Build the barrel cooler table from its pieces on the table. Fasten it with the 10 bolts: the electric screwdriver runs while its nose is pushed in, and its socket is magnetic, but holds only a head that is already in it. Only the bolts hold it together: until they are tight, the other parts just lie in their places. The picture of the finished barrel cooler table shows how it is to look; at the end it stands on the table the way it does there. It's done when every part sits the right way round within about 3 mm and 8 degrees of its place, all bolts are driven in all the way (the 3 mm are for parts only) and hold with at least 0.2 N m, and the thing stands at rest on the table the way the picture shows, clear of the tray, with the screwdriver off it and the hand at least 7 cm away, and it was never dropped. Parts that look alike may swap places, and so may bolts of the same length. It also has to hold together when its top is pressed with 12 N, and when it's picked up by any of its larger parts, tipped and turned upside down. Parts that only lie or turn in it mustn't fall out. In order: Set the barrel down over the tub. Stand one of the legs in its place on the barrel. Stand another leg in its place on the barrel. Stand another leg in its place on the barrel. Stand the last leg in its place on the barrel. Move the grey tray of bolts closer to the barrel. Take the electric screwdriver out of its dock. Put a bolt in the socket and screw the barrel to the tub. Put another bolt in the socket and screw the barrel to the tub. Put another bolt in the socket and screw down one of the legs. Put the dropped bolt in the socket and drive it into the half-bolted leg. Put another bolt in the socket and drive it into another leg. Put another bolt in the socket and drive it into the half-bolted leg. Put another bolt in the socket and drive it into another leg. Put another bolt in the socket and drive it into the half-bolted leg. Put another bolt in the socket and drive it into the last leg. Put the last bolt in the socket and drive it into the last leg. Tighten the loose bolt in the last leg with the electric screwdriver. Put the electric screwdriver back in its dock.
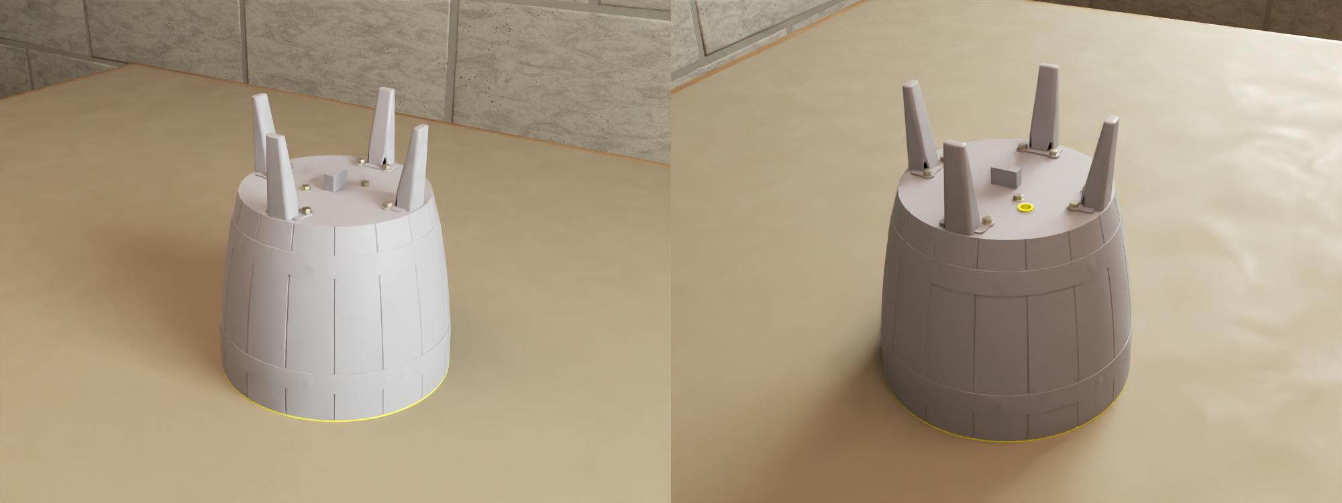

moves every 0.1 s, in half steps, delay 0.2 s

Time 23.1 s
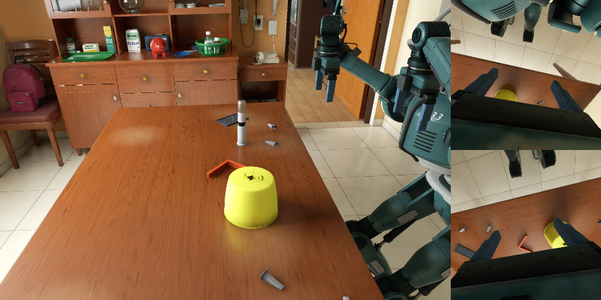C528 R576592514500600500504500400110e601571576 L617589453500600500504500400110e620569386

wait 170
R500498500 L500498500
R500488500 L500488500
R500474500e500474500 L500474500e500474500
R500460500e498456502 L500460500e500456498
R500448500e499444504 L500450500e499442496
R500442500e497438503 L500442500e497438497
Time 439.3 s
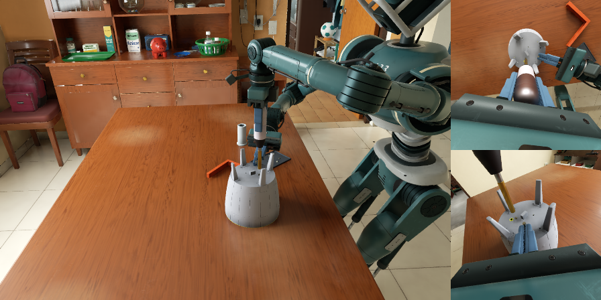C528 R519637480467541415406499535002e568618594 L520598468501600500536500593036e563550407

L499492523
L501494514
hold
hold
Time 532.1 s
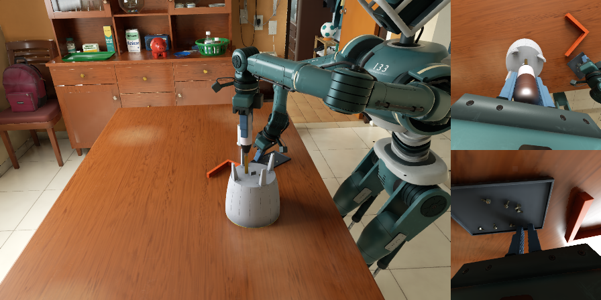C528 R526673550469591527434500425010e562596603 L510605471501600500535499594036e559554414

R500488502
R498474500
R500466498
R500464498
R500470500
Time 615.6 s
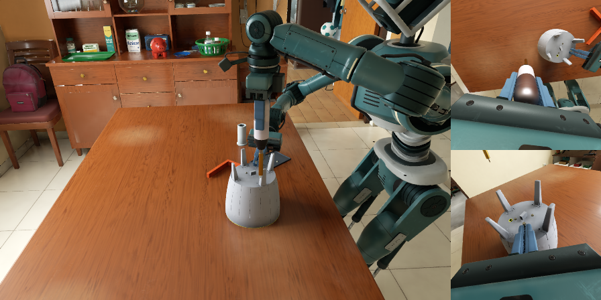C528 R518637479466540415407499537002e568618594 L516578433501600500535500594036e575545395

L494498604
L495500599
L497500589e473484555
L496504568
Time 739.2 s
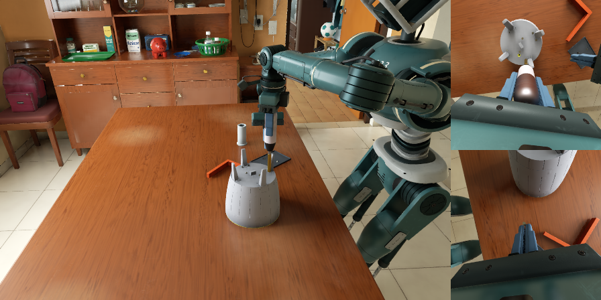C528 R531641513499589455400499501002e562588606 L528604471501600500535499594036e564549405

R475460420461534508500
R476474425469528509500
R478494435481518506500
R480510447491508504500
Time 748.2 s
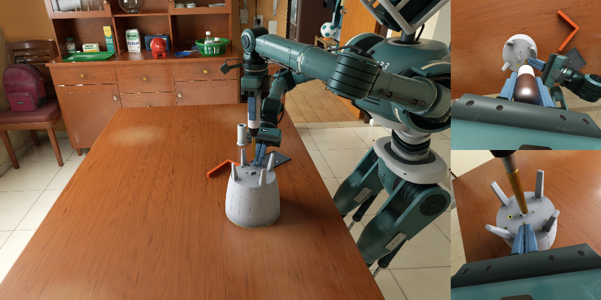C528 R519638478472563428407500536002e557601590 L516594476501600500535500594036e560546415

L505518505
R500508502 L502512500
L500506498
L500504500
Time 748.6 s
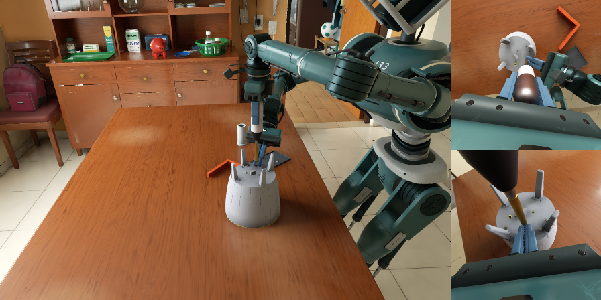C528 R519638478472563428407500536002e557601590 L518598477501600500535500594036e560548415

hold
hold
hold
hold
hold
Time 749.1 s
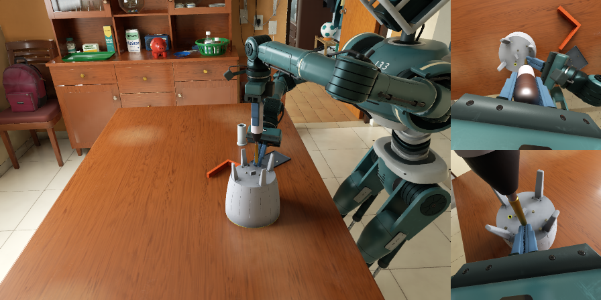C528 R519638478472563428407500536002e557601590 L518599477500600500535500594036e560548415

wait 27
L500502500
L500502500500480500500e502492502
L500502500500456498500
L500502500500444498500
L500502502500442500500
L500502502500440500500
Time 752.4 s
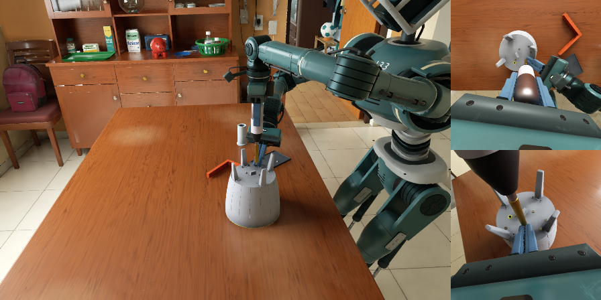C528 R519638478472563428407499536002e557601590 L518599477501600500515500599036e560547415

L498500502500440500500
L498500500500440498500
L498500500500440500500
L500496500500440500500
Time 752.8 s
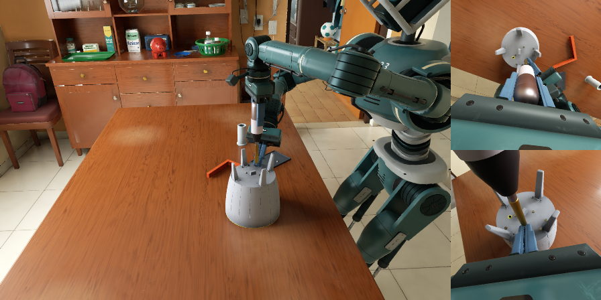C528 R519638478472563428407500536001e557601590 L518599478501600500467500594036e560545416

L500498500500440500500e505484503
L498498500500440500500
R500508502502502500500 L498498500500442500500
L498498500500460500500
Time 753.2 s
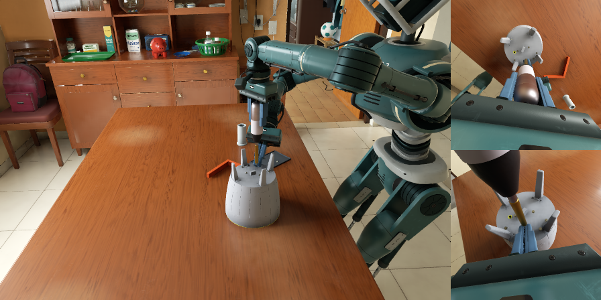C528 R519638478472563428407500536001e557601590 L518599478501600500434500575036e561544416

hold
hold
L500498500500500500500
hold
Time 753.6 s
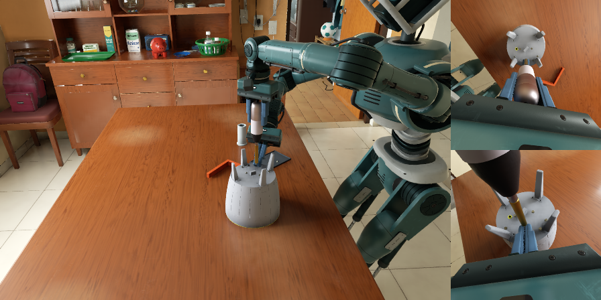C528 R519638478471563428407499536002e557601590 L518599478501600500419500558036e561542416

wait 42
R500510500502500498514
R500510500502500498511
hold
L498498500
hold
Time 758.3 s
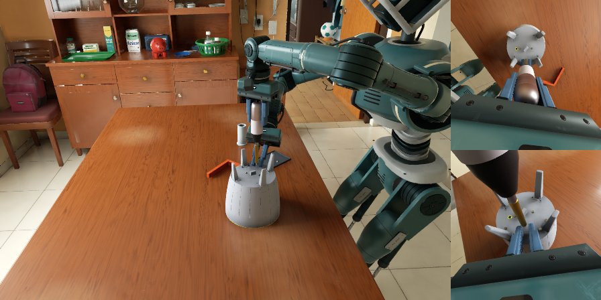C528 R519638478472563428407500536013e557602589 L518599478501600500419500558036e561542416

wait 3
R503506503 L500498500
R503498505 L500494500
R505492515 L500492500500506500500
R510484528e506482529 L500490500500520500500
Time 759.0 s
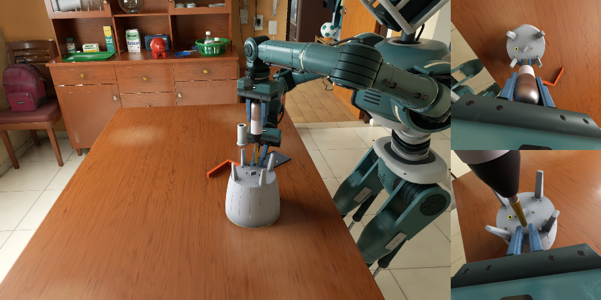C528 R519638478472563428407500536013e557602590 L518599478501600500419500558036e561542416

R516476546 L502490500500536500500
R520470557 L502494500500550500500
R524476566506502499496 L502498500500558500500
R529494576517508492500 L502498500502560500500
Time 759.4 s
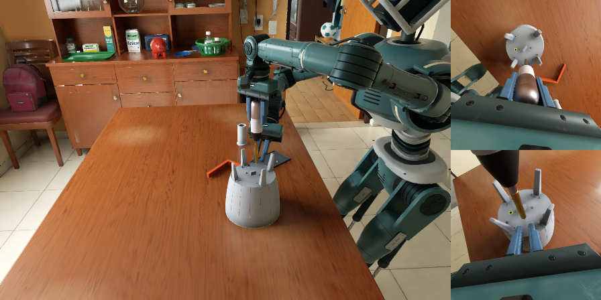C528 R521635484472564428407500536013e559599595 L518598478501600500427500569036e561542416

R533518585530516485500 L502496500502552500500
R536542590541522481500 L504498499500536500500
R538556592546526476500e503476516 L508500500500528502500
R541558596547526473500 L514500499500536502500
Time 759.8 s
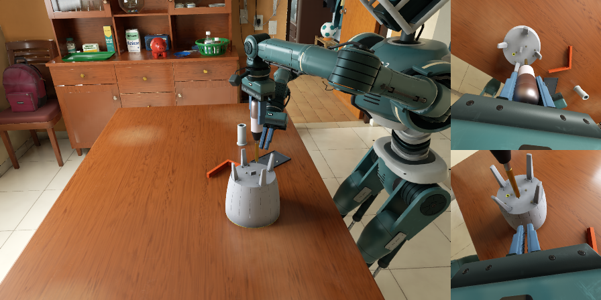C528 R528634502472575441410500544008e565593607 L519598478501600500464500593036e561545416

R543558595547526470500 L518498496500546500500
R543556595544528468500 L518496498500554500500
R543554593544528466500 L518496498500554500500e504500489
R545554595541526464500 L518498496500552500500
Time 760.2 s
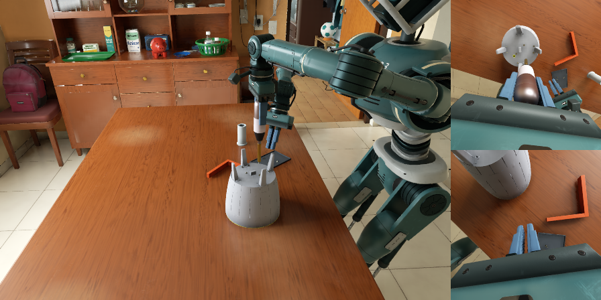C528 R536646522481594473420500560008e565590609 L522598477501600500492500600036e561546413

R543552587538524465500 L516500497502544500500
R541552575532522467500 L514502499502536500500
R532550554523516475500 L510504500500524500500
R517548531514508487500 L504510499500512500500
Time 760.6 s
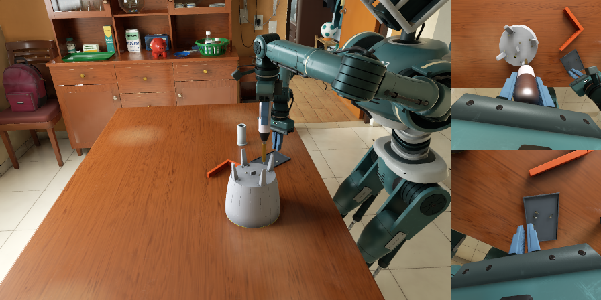C528 R544656538500600499431500572008e566590610 L525598477500600500524500597036e562546411

R506540511505504495500 L502512500
R500528500 L500510498
R500516498 L500506500
R500508500 L500504500
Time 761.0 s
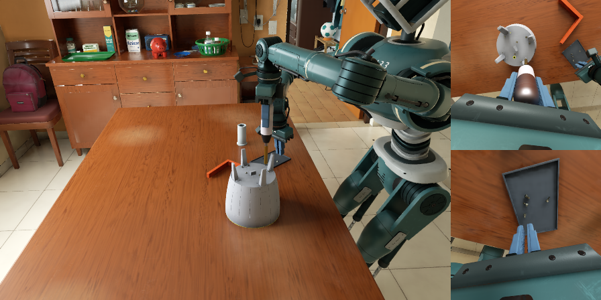C528 R549666546512599510437500578008e567594609 L526600476501600501535499594036e562548410

L500504500
L500504500
L500506502
L500506502
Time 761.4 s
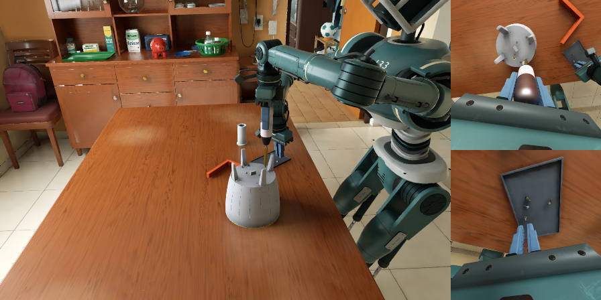C528 R549668546512599509437500578008e567595609 L526602476501600501535499594036e562549410

hold
L500500500
hold
hold
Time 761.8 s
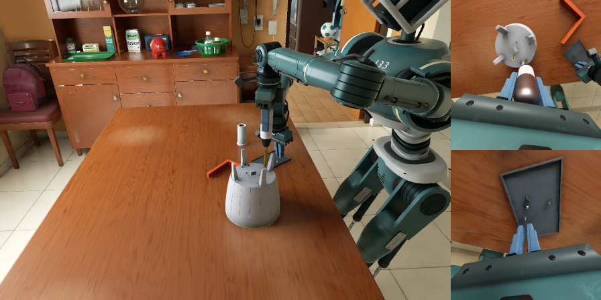C528 R549668546512599509437500578008e567595609 L526603477501600501535499594036e561549410

hold
hold
hold
hold
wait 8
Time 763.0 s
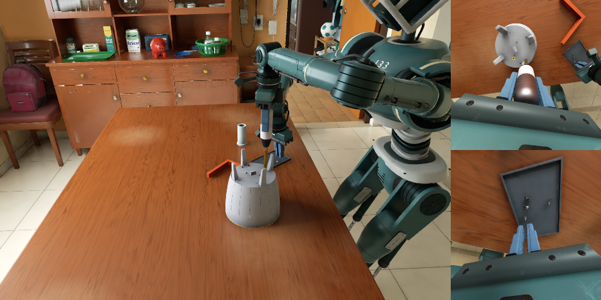C528 R549668546512599509437500578008e567595609 L526603477501600501535499594036e561549410

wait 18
R500508500
R500518500
R500522502 L500502500
R500520502 L500506500
